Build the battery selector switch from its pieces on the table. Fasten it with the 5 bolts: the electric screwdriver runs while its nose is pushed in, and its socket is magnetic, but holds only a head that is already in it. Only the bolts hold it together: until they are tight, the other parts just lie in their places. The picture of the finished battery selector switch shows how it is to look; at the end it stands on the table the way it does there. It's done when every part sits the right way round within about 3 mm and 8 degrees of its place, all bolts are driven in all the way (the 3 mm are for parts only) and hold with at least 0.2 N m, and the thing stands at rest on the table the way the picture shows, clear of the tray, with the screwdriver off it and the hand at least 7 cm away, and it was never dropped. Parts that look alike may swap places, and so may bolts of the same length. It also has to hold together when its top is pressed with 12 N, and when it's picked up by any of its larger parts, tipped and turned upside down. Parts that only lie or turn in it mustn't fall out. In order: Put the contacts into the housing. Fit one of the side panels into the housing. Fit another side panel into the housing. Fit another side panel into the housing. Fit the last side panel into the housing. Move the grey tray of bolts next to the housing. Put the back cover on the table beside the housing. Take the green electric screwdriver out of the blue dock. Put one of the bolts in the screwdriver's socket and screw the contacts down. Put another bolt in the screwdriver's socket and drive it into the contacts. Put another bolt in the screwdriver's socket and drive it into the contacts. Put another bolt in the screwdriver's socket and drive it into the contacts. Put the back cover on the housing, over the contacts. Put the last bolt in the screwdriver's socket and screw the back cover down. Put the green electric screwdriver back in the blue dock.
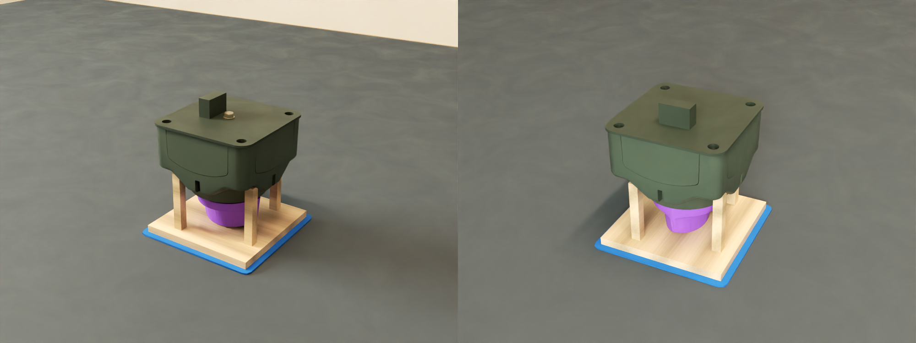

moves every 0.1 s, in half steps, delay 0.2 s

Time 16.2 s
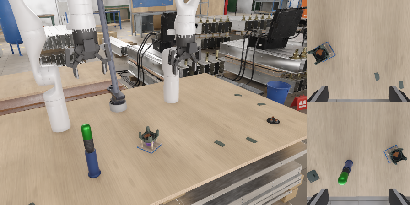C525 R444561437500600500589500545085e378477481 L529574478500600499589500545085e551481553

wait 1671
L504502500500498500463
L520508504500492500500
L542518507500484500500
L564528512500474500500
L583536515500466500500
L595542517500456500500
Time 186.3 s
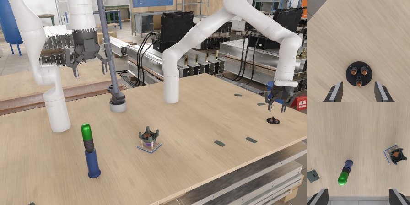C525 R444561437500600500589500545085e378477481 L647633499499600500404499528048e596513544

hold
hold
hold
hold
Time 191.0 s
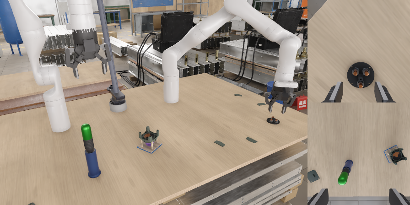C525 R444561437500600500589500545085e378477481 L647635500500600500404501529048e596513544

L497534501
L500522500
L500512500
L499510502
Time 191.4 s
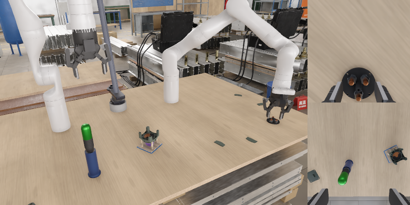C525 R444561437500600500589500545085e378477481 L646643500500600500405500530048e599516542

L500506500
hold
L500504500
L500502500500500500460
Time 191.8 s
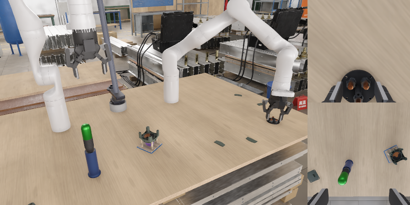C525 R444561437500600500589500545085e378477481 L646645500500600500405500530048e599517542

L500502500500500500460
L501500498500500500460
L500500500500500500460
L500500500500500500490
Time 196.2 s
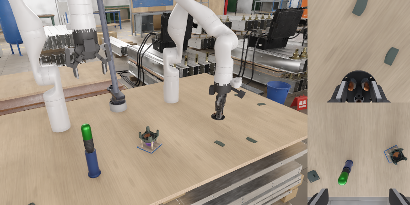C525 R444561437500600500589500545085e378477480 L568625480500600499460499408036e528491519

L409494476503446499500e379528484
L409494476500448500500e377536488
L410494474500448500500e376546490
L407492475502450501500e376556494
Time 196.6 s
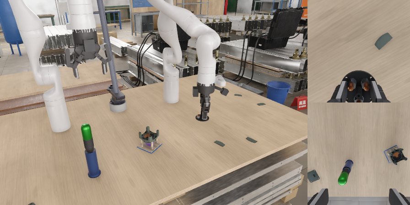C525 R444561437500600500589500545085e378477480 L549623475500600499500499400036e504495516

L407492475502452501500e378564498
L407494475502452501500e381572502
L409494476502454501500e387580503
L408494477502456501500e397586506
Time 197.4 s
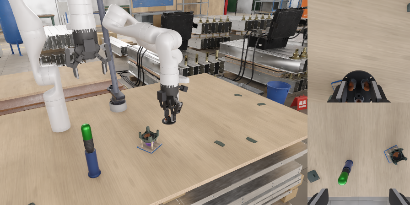C525 R444561437500600500589500545085e378477480 L511619465501600499563499423036e455522518

L432502483500474500500
L442506485500480500500
L459506487500486500500
L479506493
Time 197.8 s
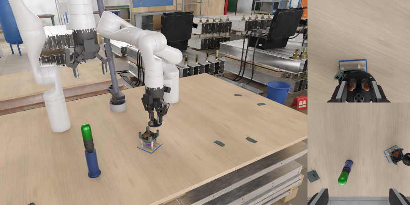C525 R444561437500600500589500545085e378477480 L496620461501600499578499438036e447529522

L488506496501498503500
hold
L500504500
L500504500
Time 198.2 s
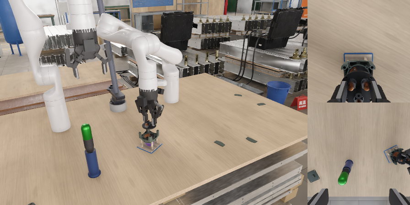C525 R444561437500600500589500545085e378477481 L491621460500600500581500441036e445531522

L498504499
L498502499498500499500
L500500500
hold
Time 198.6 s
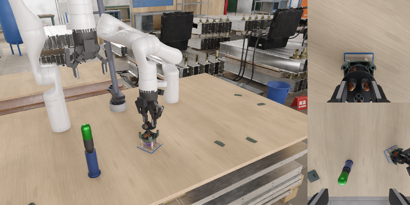C525 R444561437500600500589500545085e378477481 L491622460500600500581500441036e445532522

hold
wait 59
L500502500
L498512499502500501500
L496524498
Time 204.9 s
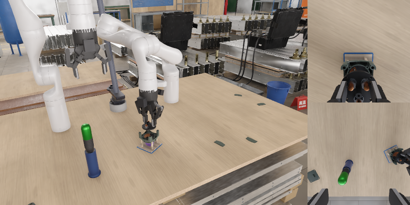C525 R444561437500600500589500545085e378477481 L491622460500600499581499441036e444532523

L498532499502500501500
L499532497
L501528498e494522490
L500520500
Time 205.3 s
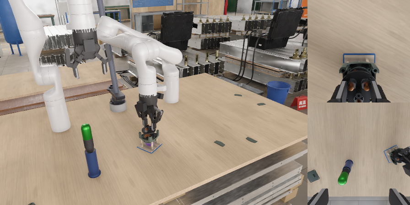C525 R444561437500600500589500545085e378477481 L491627460500600501581501441036e444534521

L500512500
L498508499
L500506500
L500504500
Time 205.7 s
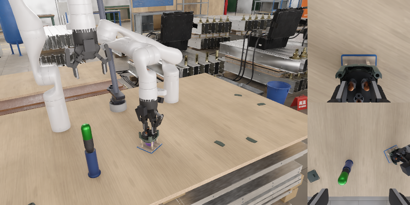C525 R444561437500600500589500545085e378477481 L490631459499600500581501441036e443537520

L500502500
L500504500
L499506502
L500506500
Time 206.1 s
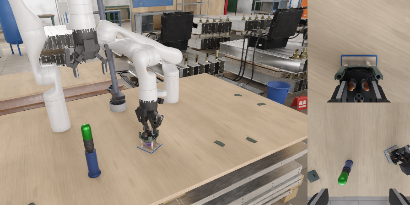C525 R444561437500600500589500545085e378477481 L490632459499600500581501441036e443538520

L501506498
L504506497
L505506498
L504504500
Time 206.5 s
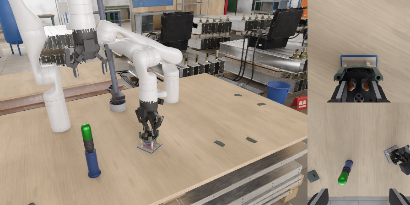C525 R444561437500600500589500545085e378477481 L491633459499600501581501441036e443538519

L503504504
L502504505
L497504505
L496504503
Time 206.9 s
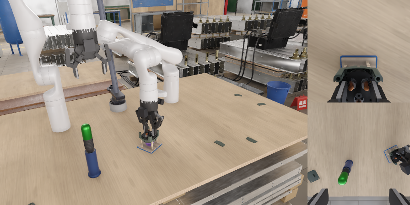C525 R444561437500600500589500545085e378477481 L491633459499600500581501441036e443538519

L495504502
L494504499
L496504495
hold
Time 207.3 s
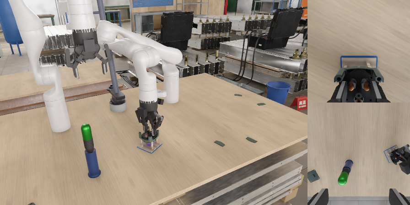C525 R444561437500600500589500545085e378477481 L490633459500600500581500442036e443538520

L499504497
L500504500499502502514
L500502500500500500510
L500502500500500500500
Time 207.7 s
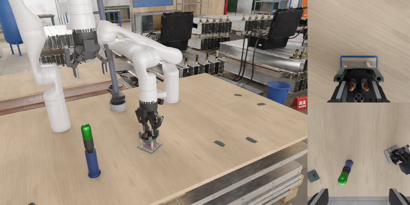C525 R444561437500600500589500545085e378477481 L491633459500600501581501441036e443538519

hold
hold
hold
hold
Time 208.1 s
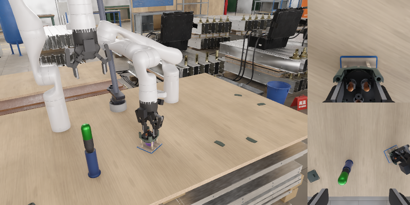C525 R444561437500600500589500545085e378477481 L491633459500600501581501441046e443538519

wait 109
L500498500
L500496500
L500492500
L500488500
L498482499
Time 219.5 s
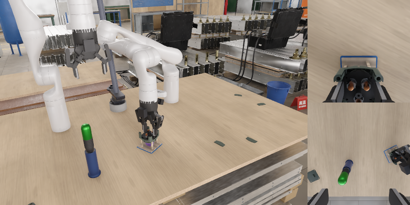C525 R444561437500600500589500545085e378477481 L491633459500600501581501441046e443538519

L497474501
L500468500500502500508
L516468500500518500500e523458503
L537472499500536500500e540440497
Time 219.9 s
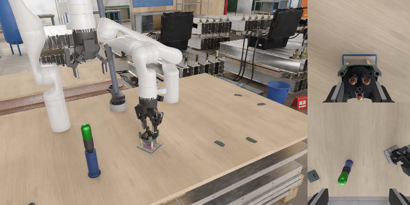C525 R444561437500600500589500545085e378477481 L490628460500600501581501441046e444535520

L550480500500548500500e559428491
L554490502500554500500e573420492
L555496500499556502500e584418491
L556498498499560502500e593422491
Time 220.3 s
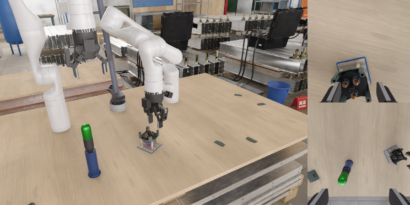C525 R444561437500600500589500545085e378477481 L499623460500600501558501418054e456520519

L556500498500564500500e600428492
L556502498498566499500e605434495
L553504499498566499500e607442496
L550504500498566499500e607452496
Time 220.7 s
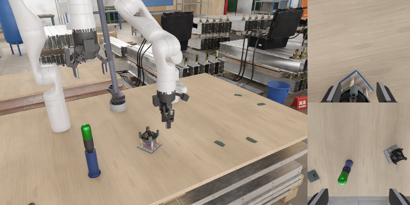C525 R444561437500600500589500545085e378477481 L511624459499600501515501401054e477505517

L548504499498566499500e604460497
L550504500499566502500e604468497
L547506501499566502500e601476498
L548506499498566499500e600482500
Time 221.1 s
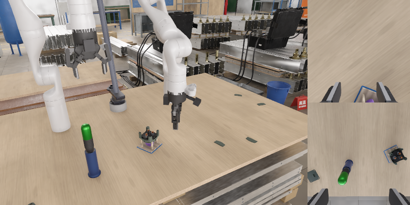C525 R444561437500600500589500545085e378477481 L521625459500600500472500404054e494497516

L544506499500566500500e598488500
L547506498499566502500e598494500
L546508500499566502500e598498503
L545508501499566502500e597502505
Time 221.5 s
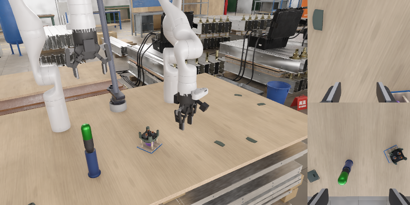C525 R444561437500600500589500545085e378477481 L531626459500600500430500429054e515494516

L546508500500566500500e596506507
L548508499500566500500e600512509
L548510499499566502500e602518510
L548510499499566502500e603524511
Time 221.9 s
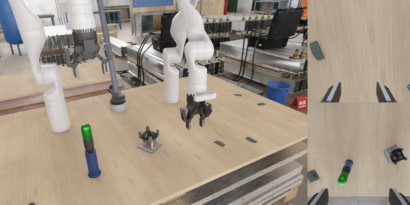C525 R444561437500600500589500545085e378477481 L541628459500600500404500471054e535494516

L549514502500566500500e605532511
L552514501500566500500e606538514
L555514500499566502500e609546518
L557516499499566502500e610556519
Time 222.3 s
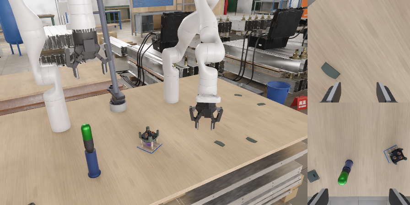C525 R444561437500600500589500545085e378477481 L551630459500600500402500520054e557499518

L555520500500560500500e598558517
L550522500500552500500
L539522499500540500500
L528522499500530500500e517518498
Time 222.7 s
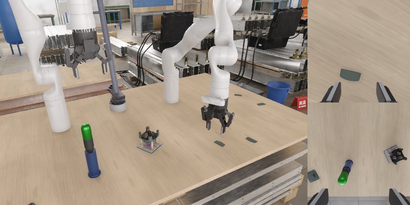C525 R444561437500600500589500545085e378477481 L564634459500600500424500565054e582512523

L512518499500518500500
L505510498500508500500
hold
hold
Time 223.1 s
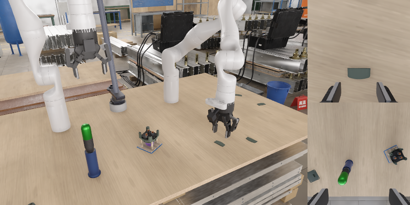C525 R444561437500600500589500545085e378477481 L568637458500600500435500576054e585515523

hold
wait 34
L497510501
L497522501
L496534503
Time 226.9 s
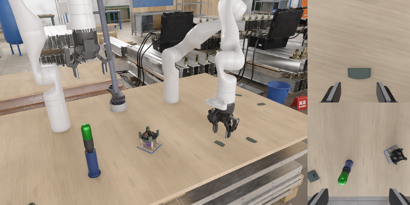C525 R444561437500600500589500545085e378477481 L568637458500600500435500576054e585515522

L497538501
L497534501
L500524500
L501514498
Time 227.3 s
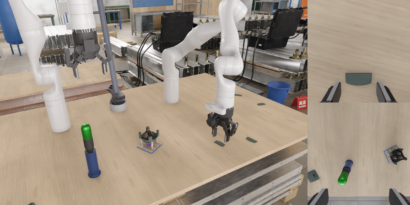C525 R444561437500600500589500545085e378477481 L567644458500600500435500576054e586518520

L498512499
L500508500
L500506500
hold
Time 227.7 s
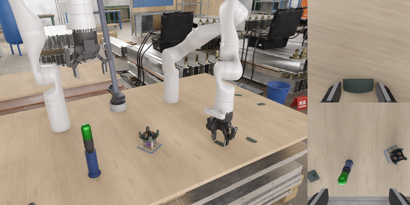C525 R444561437500600500589500545085e378477481 L567648458500600500435500576054e586520518

L502504501
L500502500500500500485
hold
hold
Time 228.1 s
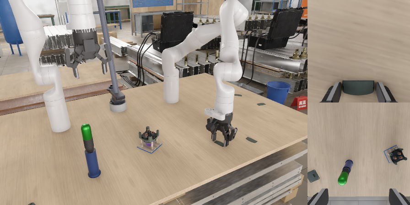C525 R444561437500600500589500545085e378477481 L567649458500600500435500576054e586520518

hold
L502504501
hold
hold
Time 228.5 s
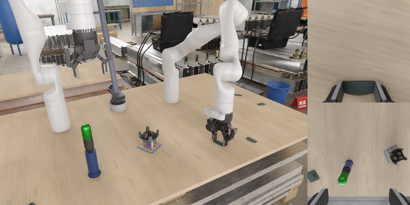C525 R444561437500600500589500545085e378477481 L567648458500600500435500576045e586520518

L502504501500500500490
hold
hold
hold
hold
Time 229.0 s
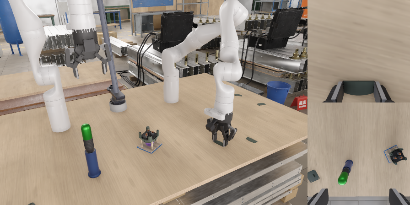C525 R444561437500600500589500545085e378477481 L567648458500600500435500576045e586520518

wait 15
R500500500500500500460
R512508507501500498460 L500500500
R529518513503500495460 L500496500
R550530525507500488460 L500486500
R566538529509500484460 L500474500
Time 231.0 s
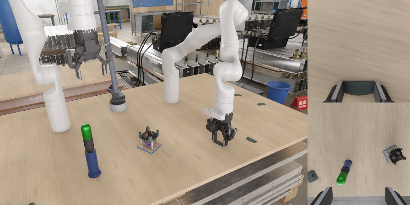C525 R445562438501600500589499545065e378477480 L567648458500600500435500576045e586520518

R578546536510500478500 L491460500497502505500
R585552537513500473500 L478448504493504512500
R587552540514500469500 L458436507489508521500
R587552540514500469500 L443436512486510526500
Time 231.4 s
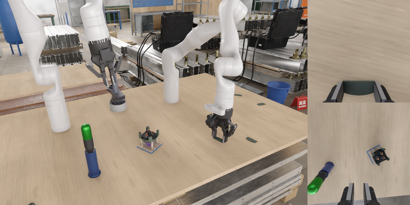C525 R460570445514599507588485544014e380478476 L566642459497600499436499577045e586517520

R588550543515500467500 L435444519484510530500
R586554542516500466500 L432450520483510532500e550506572
R586552539516500466500 L434456521483510532500
R582550538515500467500 L434460521483510532500
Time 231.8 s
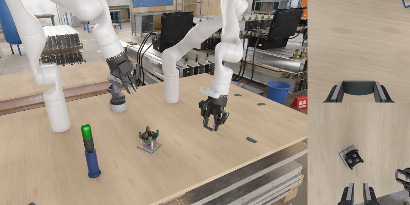C525 R481583454537591519581459541014e383481465 L552628462477596487442497582045e593513537

R580552537514502469500 L434464521483510532500
R578558537513502471500 L432466520481510531500
R569556533512500474500 L430464521481508531500
R559548530509500480500e527566412 L426462519479508530500
